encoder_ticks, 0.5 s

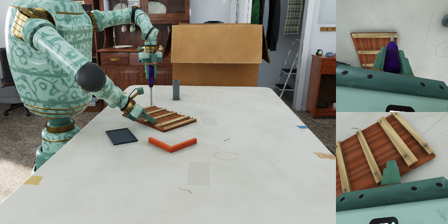R joints 68 26 -116 109 8 -69 -64, 445 -11 24, 69 41 -60, 51 -86 0, 0. L joints 114 55 -120 125 113 -84 38, 393 240 175, -1 0 -100, 81 58 -1, 27. Torso joints 317. Base. Camera 684 -1241 458, -13 94 -30, 99 13 -1
2825,2339,732,3284,2141,1260,1323,0,3341,2672,685,3468,3330,1088,2478,27,317,0,0,2048

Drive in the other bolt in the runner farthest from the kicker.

2825,2334,728,3274,2151,1269,1319,0,3335,2668,685,3465,3324,1092,2479,0,317,0,0,2048
